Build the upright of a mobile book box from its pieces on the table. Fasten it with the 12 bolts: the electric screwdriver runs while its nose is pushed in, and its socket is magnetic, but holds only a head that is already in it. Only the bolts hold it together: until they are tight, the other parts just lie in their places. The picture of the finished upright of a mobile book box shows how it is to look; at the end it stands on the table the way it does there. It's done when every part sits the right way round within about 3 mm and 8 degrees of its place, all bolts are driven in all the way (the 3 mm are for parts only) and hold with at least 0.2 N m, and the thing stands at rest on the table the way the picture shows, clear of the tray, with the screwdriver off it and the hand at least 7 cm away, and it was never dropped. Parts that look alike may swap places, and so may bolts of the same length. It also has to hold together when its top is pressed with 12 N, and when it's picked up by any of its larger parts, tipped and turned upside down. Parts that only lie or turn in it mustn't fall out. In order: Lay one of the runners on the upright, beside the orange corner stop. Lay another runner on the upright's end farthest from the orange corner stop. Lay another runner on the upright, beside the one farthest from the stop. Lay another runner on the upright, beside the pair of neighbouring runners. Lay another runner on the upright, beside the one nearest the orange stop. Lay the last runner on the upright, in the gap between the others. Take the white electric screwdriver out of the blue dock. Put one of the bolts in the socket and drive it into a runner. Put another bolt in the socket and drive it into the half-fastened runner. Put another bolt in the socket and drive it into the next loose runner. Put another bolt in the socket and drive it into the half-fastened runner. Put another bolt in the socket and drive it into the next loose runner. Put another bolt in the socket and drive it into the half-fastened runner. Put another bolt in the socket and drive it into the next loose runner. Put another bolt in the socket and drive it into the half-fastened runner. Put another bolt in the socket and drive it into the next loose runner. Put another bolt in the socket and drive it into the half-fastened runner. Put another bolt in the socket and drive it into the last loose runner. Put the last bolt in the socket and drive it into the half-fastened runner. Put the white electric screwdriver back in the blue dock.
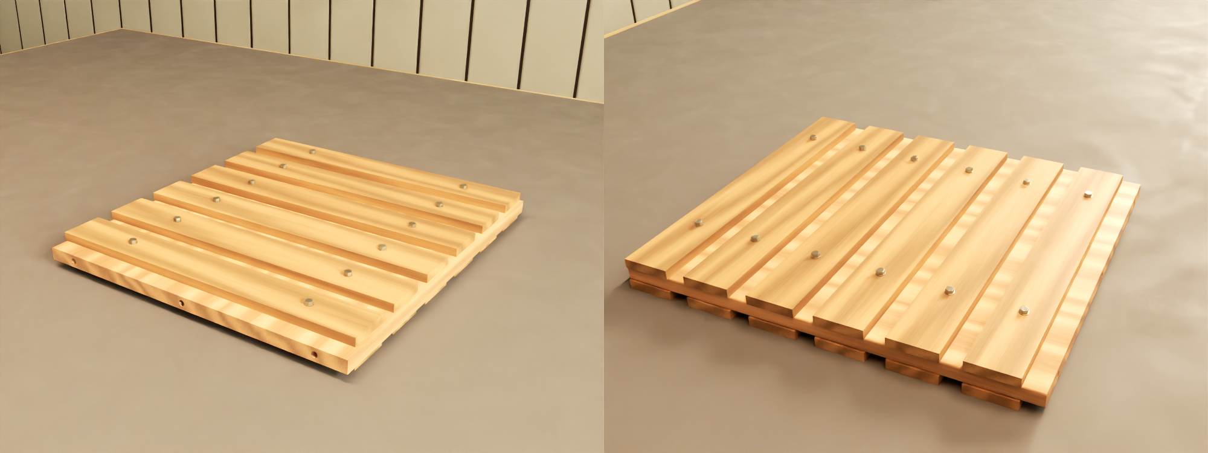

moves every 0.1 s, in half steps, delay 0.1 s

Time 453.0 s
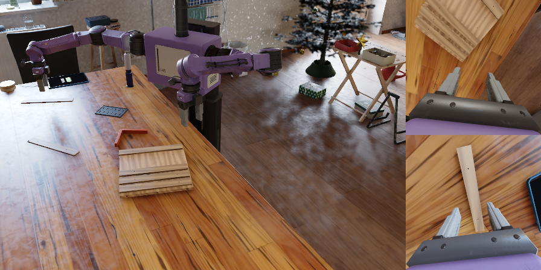C531 R281728755500600498492502600062e360661779 L488682578500600501577499564060e563635616

hold
hold
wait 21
R500506500500500500503
R500518500
R497536501500502500494
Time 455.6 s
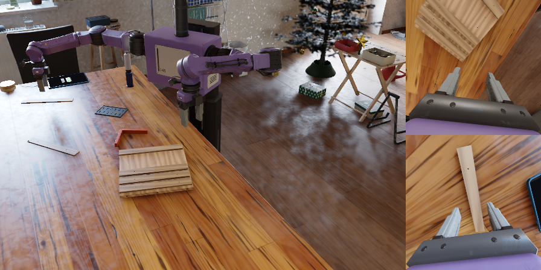C531 R281729755500600499492501600065e360661779 L488682577500600501577499564060e562635616

R496554500
R496560500502500501494
R496558500
R496548500
R495540502
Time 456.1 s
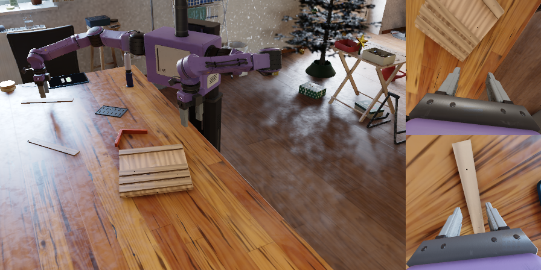C531 R280740755500600499492501600055e357662775 L488682577500600501577499564060e562635616

R497534503499502502495
R497530503
R499524502
hold
hold
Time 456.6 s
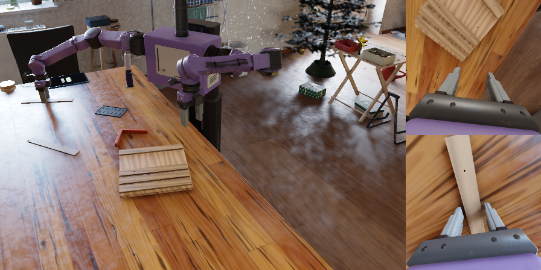C531 R279747755499600499493501600050e356662772 L488682577500600501577499564060e562635616

hold
R500500500500500500497
hold
R500500500500500500504
hold
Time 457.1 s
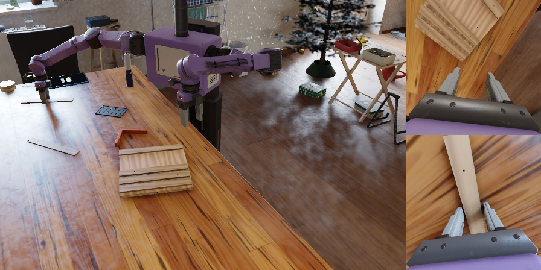C531 R279747755499600499493501600044e356662772 L488682577500600501577499564060e562635616

R500500500500500500460
R500500500500500500460
R500500500500500500490
R500500500500500500490
R500500500500500500490
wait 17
R500498500 L500500500501500503500
R500488500 L498502504506498507500
R502474501 L495504507512496514500
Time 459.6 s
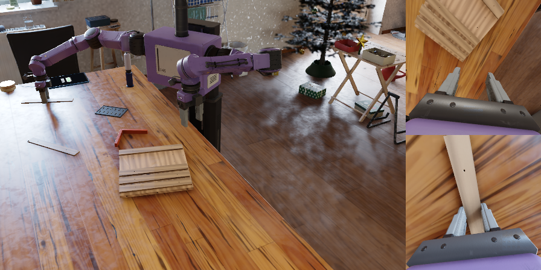C531 R279747755499600499493501600036e356662772 L488682577499600502577500564060e563636616

R503452499500498500500 L490510509520494524500
R506434496500496500500 L485516511527494533500
R518422484500490500500 L481520514536492543500
R531420472501484498500 L478522517543490553500
R551436456501474498500e529492540 L478520517546488556500
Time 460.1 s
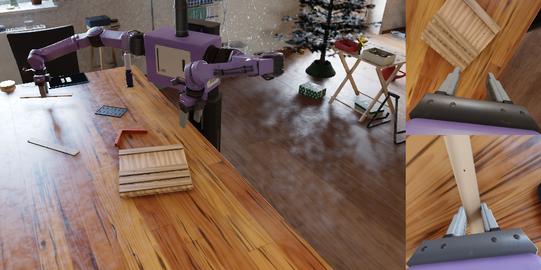C531 R281735754499600499489501599036e360662779 L485685580478596519573503568060e567643616

R564456444501464498500 L479520515548488557500e530556512
R574478436501458498500e527492535 L477516514548488557500
R579494431501454498500 L478516512548488557500
R579502429499454497500 L478512510547486559500
R580506427499454497500 L480514511547486559503
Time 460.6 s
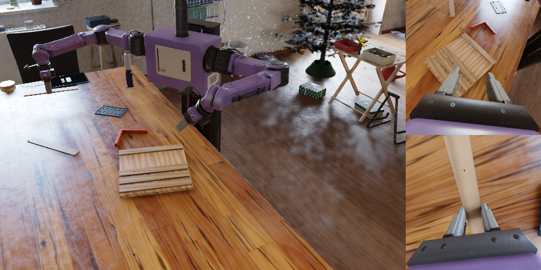C531 R295728741499600500462500592036e365661786 L480689583440566546565506576060e573653619

R581504425499454497500 L481512509547488559500
R583504424499454497500 L483512510548488557500
R586504428499454497500 L484512506544488551496
R588504430499454497500 L488512504538490544500
R585504431500454500500 L492508503528492536500
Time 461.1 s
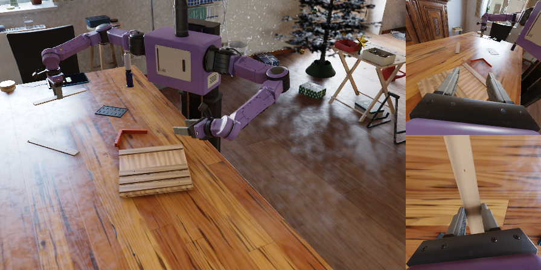C531 R313729726500600499433501574036e367661788 L476692585418518554555503583059e572659618

R581504430500454500500 L495504502522494526500
R583502426500454500500
R585502427499454497500
R586500429499456497500
R585498431499456497500
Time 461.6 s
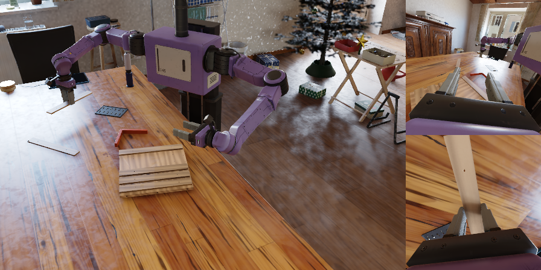C531 R333729709500600500410501544036e364661785 L475693585415499552552501585059e571660617

R583498431500456500500
R581500430500454500500
R579502429500454500500
R579502429499454497500
R578502426499454497500
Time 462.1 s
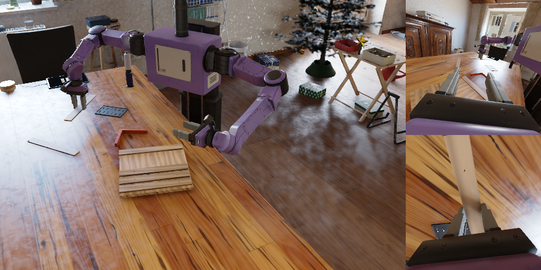C531 R349729695500600500401500514036e357661775 L475693585415499552552501585059e571660617

R581500425498456499500e463504428
R582502428500456500500
R587502432500456500500e468510420
R583502435500454500500 Le500498500
R583504437498454499500e478510413
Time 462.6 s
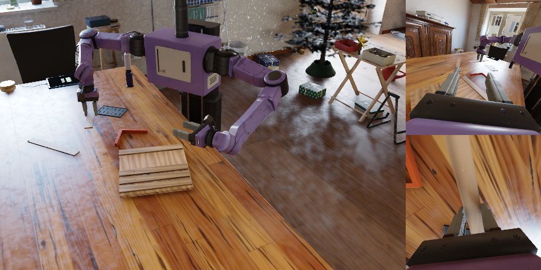C531 R368730678501600501403501476036e350661758 L475693585415499552552501585059e572662618

R580502433498454499500 Le497492497
R581502430499456497500e488516400
R581498430499456497500 L500498500e497490497
R582502434501456498500e499516398
R580498432500454500500
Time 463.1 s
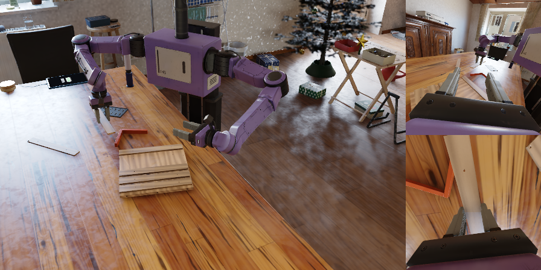C531 R384730664501600501415501448036e347662735 L475693585415499552552501585059e572661618

R582500428498454499500
R583500426498454499500
R581500430498456499500
R579500431498456499500
R577498430498456499500
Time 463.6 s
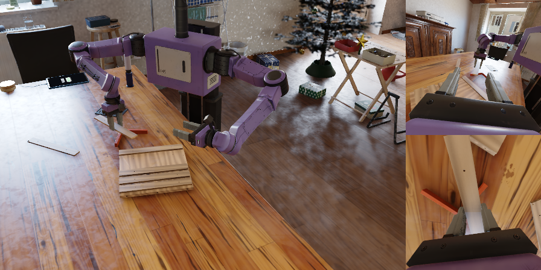C531 R402730649501600501438501422036e352663711 L475693585415499552552501585059e571661618

R577498430498454499500e545502406
R577498430500454500500 Le500502500
R580500432500454500500e558504414
R583498431498456499500
R584504433498456499500
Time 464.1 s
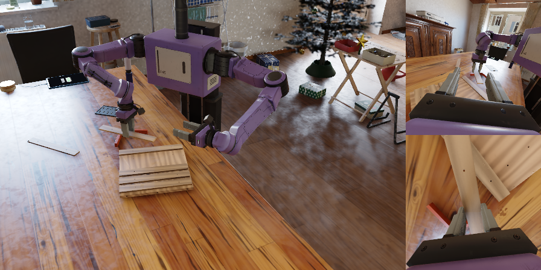C531 R419730634500600502468502405036e363663691 L475693585415499552552501585059e572661618

R582504432498456499500
R580504432498456499500
R577506430498456499500
R570510436498458499500
R561516443498464499500
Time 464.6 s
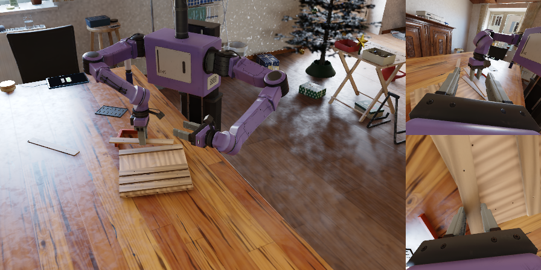C531 R437731619500600502501502400036e381662676 L475693585415499552552501585059e572661618

R544530458498474499500
R528540468498482499500
R512542481
R504536491
R499522497
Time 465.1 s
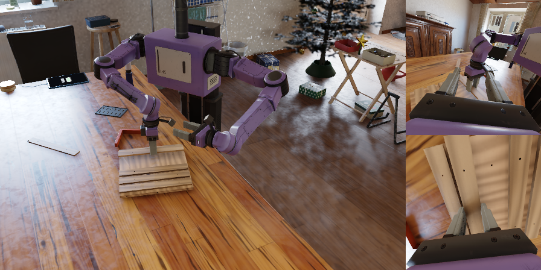C531 R445738611500600501518501402036e390666671 L475693585415499552552501585059e572661618

hold
hold
R500500500
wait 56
R500502500
R500504500
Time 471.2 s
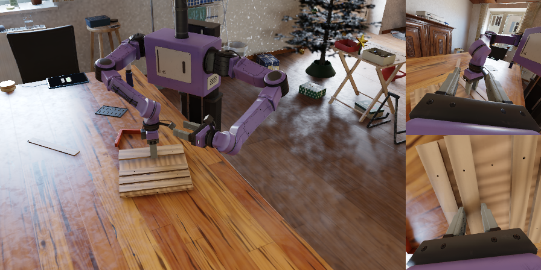C531 R445741610500600501518501402036e390667671 L475693585415499552552501585059e572661618

R502508501
R502508501
R502508501
R500508500
R500508500
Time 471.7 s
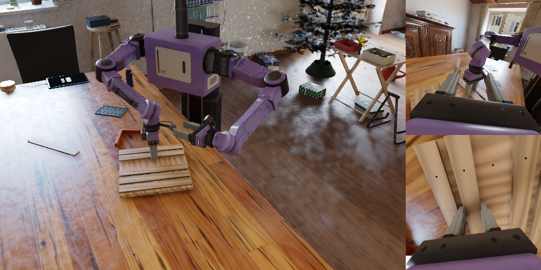C531 R445742610500600501518501402036e391668671 L475693585415499552552501585059e572661618

R500506500
R500506500
R500506500
R500500500
hold
hold
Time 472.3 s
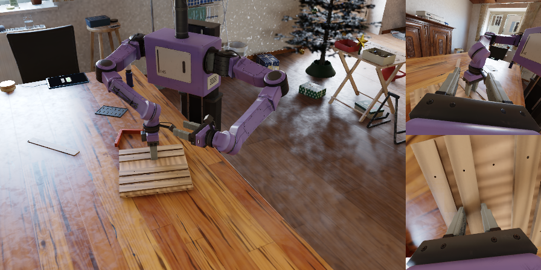C531 R445743610500600501518501402036e391669671 L475693585415499552552501585059e572661618

hold
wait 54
R500500500500500500514
R500500500500500500506
hold
R500500500
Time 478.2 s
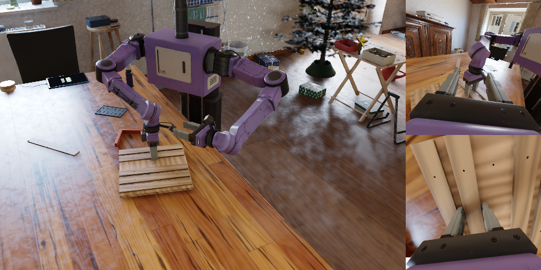C531 R445743610500600501518501402042e391669671 L475693585415499552552501585059e572661618

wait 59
R500490500
R500476500
R494454504500502500500
R484434506500502500506
R460428512500506500500
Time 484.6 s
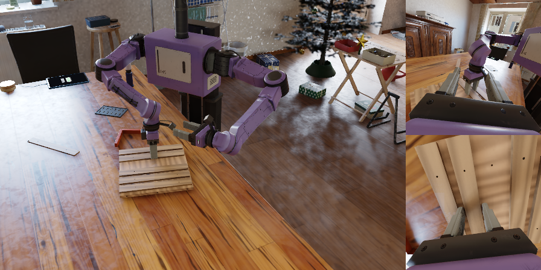C531 R445738610500600501517501402042e389665671 L475693585415499552552501585059e572661618

R430436516500510500500
R402456522502516501500
R383474525503518499500
R374488526502518501500
R374496526500518500500
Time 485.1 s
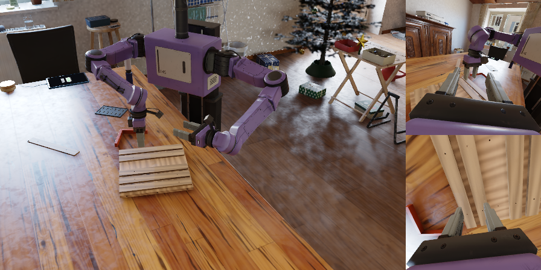C531 R427727615500600501508501400048e374658681 L475693585415499552552501585059e572661618

R376500527500518500505
R377500529500520500504
R377500529502518501500e445502564
R379496525502518501500
R380496524502518501500
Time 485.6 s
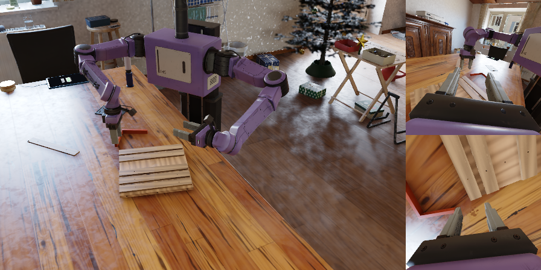C531 R400727621501600501494501400052e360658695 L475693585415499552552501585059e572661618

R378496523502520501503
R378496527502520501500
R377496531500518500500
R376496533499518502500
R377496531499518502504
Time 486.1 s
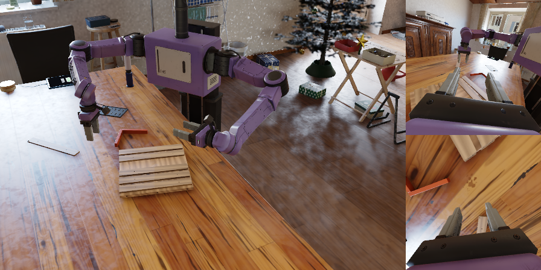C531 R373726626501600501480501402055e353657708 L475693585415499552552501585059e572661618

R377494529500518500500
R376490528500518500500
R374490528502520501500
R374492526501520503503e493506521
R382498524499518502500
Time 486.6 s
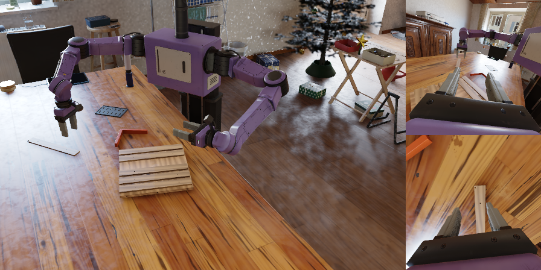C531 R346724633501600501466502406062e350656716 L475693585415499552552501585059e572661618

R393502523499516502500
R421512517500512500500
R452522512
R478524506
hold
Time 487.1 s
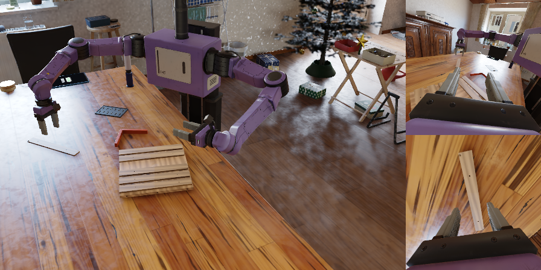C531 R327726637501600501457502410062e350659716 L475693585415499552552501585059e572662618

hold
hold
hold
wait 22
R500504500
R495514502
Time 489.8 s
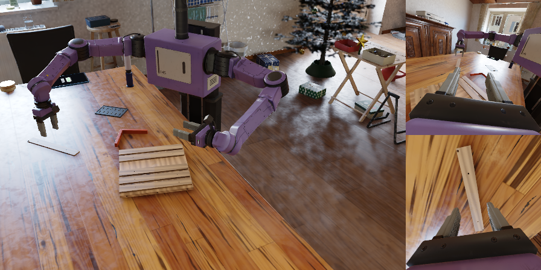C531 R327728637501600501457501410062e350659716 L475693585415499552552501585059e572662618

R486530507500500500496
R473548513
R467562517
R467564517
R475558513499500502495
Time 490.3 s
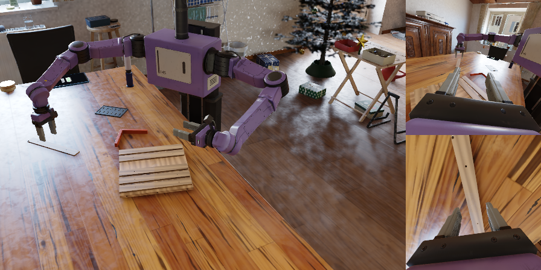C531 R322738640501600501457502410058e350663716 L475693585415499552552501585059e572662618

R484548508
R492538503
R497534503
R497528501
R499520502
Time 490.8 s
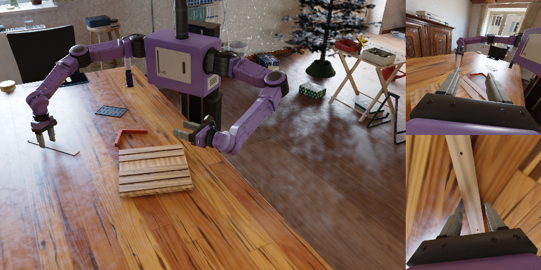C531 R320747641500600501457501410053e351667715 L475693585415499552552501585059e572662618

R500508500500500500503
hold
R500504500500500500492
hold
hold
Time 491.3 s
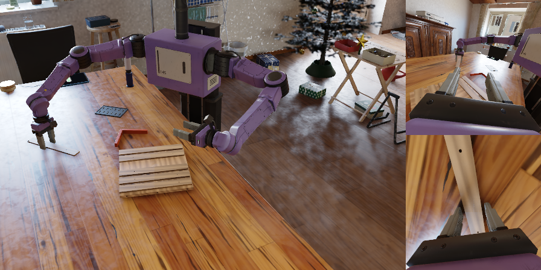C531 R320748641501600501457501410048e351668714 L475693585415499552552501585059e572662618

hold
hold
R500502500500500500497
R500502500500500500506
R500502500500500500514
R500502500500500500460
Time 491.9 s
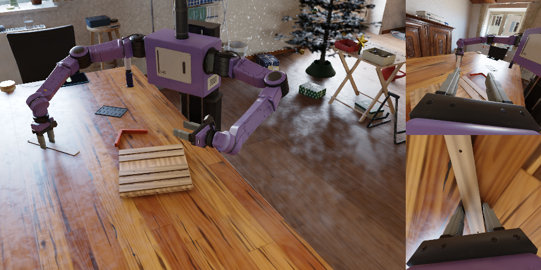C531 R320748641501600501457501410044e351668714 L475693585415499552552501585059e572662618

R500502500500500500460
R500502500500500500460
hold
hold
R500504500500500500490
R500502500500500500490
R500502500500500500490
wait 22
R500498500
R500488500
R500470500
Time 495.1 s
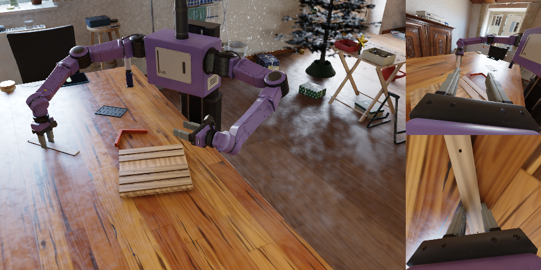C531 R320747641501600501457501410036e351668714 L475693585415499552552501585059e572662618

R500450500
R501432498
R504418495
R512410492498502495500
R529410493495502487500
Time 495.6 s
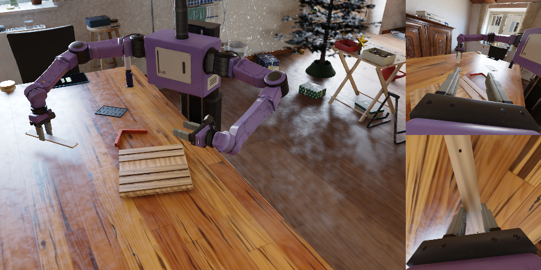C531 R320733640501600500457501410036e350661717 L475693585415499552552501585059e572662618

R549418492490502478500
R571432491486500472500
R590448487482502466500
R601462486481502462500
R605470483480502459500
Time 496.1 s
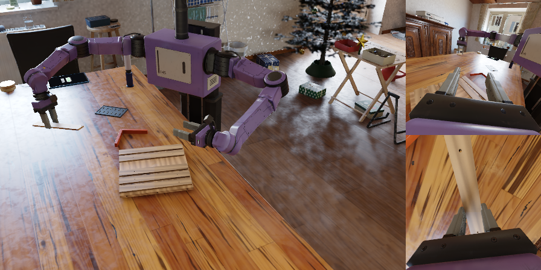C531 R336719638521597490456500410036e348658724 L475693585415499552552501585059e572662618

R605474481478502458500
R607476477478502458500e495530528
R608476475476502458500 Le498496499
R607476473478502458500 L497498503
R607474473478502458500e499530517 L485494509
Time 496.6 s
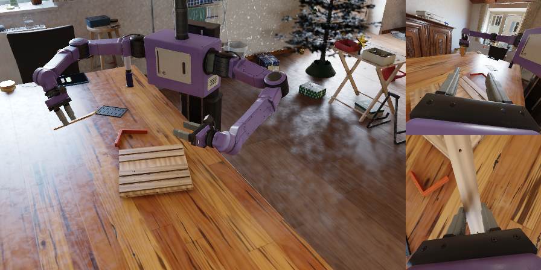C531 R359713633548584474455499411036e347662729 L475693585415499552552501585059e572661618

R604474474478504458500 L471492518
R603472476476504458500 L455484531
R600468479476504458500 L437478543
R599468481476502458500 L420476551
R596470482478502458500 L410474554
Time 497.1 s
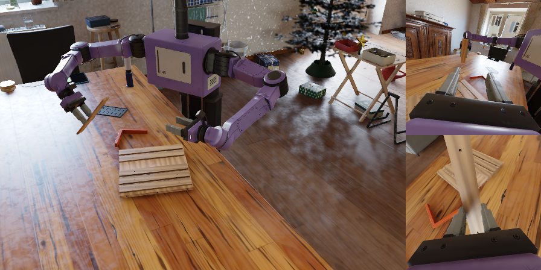C531 R383706627571558460452498412036e347669733 L462689593415499552552501585059e571661617

R596472482478502458500 L404476553
R597472480478504458500 L407476552
R599468481478504458500 L410478549
R598468482478504458500 L420480547
R596468483478502458500 L430484542
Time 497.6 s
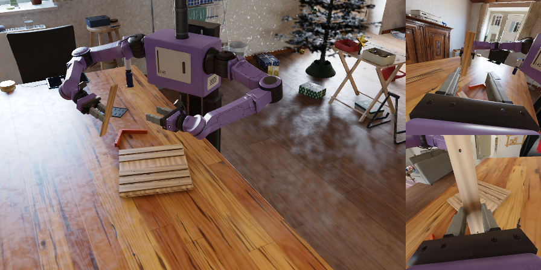C531 R403700623583530453451499413036e348677733 L444684604415500553553501585059e564666612

R587472484479502461500 L443488539
R578474485482502466500 L449492535
R564478488486504472500 L455494531
R549482492490502478500 L463498526
R532488496493502486500 L475500518
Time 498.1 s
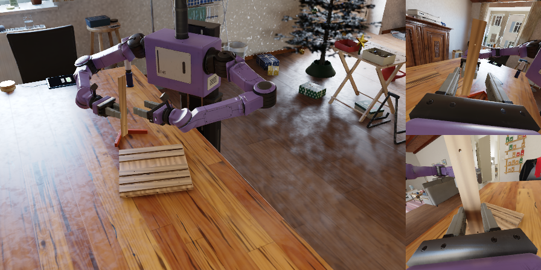C531 R420694620586502449449500414036e352687730 L433682612415500552552500585059e559669609

L487502510
L494500504
hold
hold
hold
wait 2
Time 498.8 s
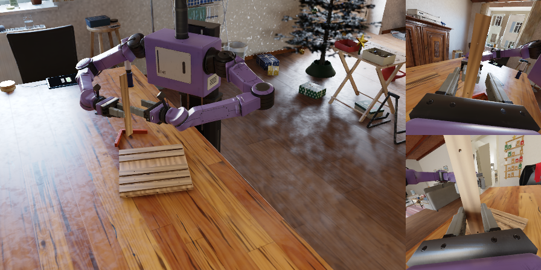C531 R421694620586501449449500414036e352689729 L431683612415499552552501585059e558670609

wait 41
L499500502501500503503
L490502509e494516500
L478504517500500500494e484524498
L463504526500500500500
L455504529500500500497e469530491
L459504526
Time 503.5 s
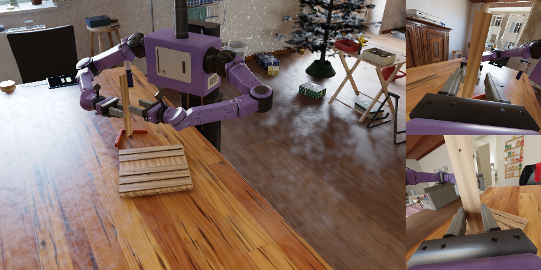C531 R421694620586500449449500414036e353688729 L427683615415499552552501585052e554674608

L466500520e474526494
L472500514
L477500514
L485500509
L493500506500500500503
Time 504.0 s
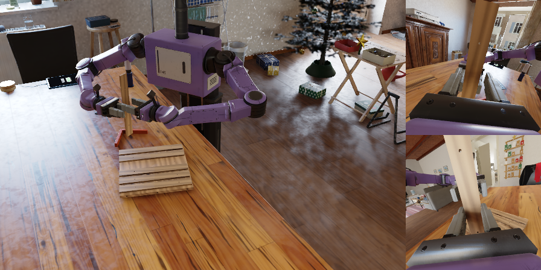C531 R421694620586501449449500414036e352688729 L420684619415499552552501585052e549678607

hold
L500500500500500500492
hold
hold
hold
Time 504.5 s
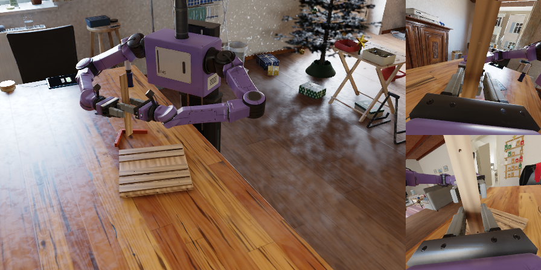C531 R421694620586501449449500414036e352689729 L420684620415499552552501585047e549678607

L500500500500500500497
hold
L500500500500500500460
L500500500500500500460
L501500503500500500490
